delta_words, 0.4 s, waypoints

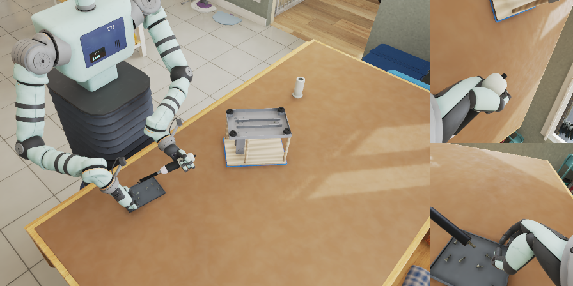R -268 1095 783, 26 81 52, 45 38 -81, 3, tips 15 28 90, 15 51 92, 6 36 62. L -79 991 833, 45 -21 -87, -35 -94 5, 0, tips 30 -53 87, 16 -29 64, 4 -27 61. Base. Camera 1892, 1 72 69, 100 -1 0

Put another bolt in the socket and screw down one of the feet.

R right 4 tipaway 0 close 1t500500500i500499500m499499500 L right 1 up 14 away 6 tipaway 0t497489493i502490477m500487486 B500500500
